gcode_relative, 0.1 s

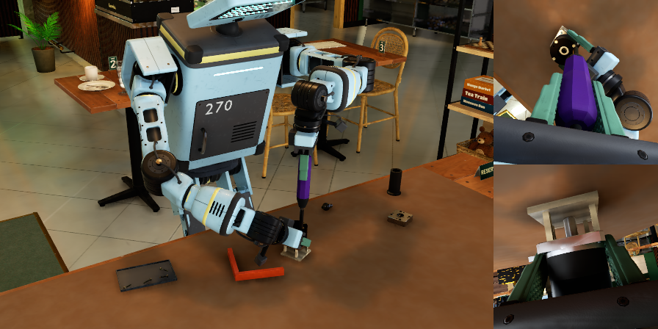R 481 -18 47, -33 75 -57, -91 -41 0, 60. L 508 -18 264, 0 -3 -100, 70 -71 2, 32. Camera 1559 -826 870, -78 47 -40, 52 86 -1

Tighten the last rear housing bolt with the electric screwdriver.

T1 G91 G1 X0.0 Y0.1 Z0.0 A0.0 B0.0 C0.0 S53.8
T2 G91 G1 X0.0 Y0.1 Z0.0 A0.0 B0.0 C0.0 S26.2
